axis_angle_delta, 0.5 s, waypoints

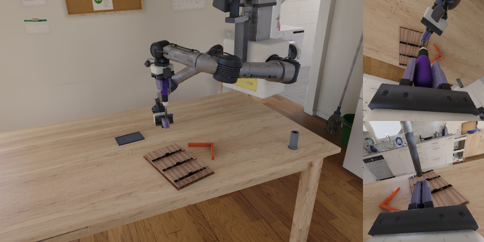R 519 -94 137, 35 94 1, 94 -35 -1, 2. L 522 -92 339, 0 -1 -100, -100 -2 0, 34. Base. Camera 1193 999 763, -52 -74 -43, -81 59 -4

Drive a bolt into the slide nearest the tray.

right position: 0.0 0.0 0.0; gripper: 0.0
left position: 0.1 0.1 -1.5; rotation: 0.51 -0.86 0.11 0.1; gripper: 0.1
base: 0.0 -0.1 0.0
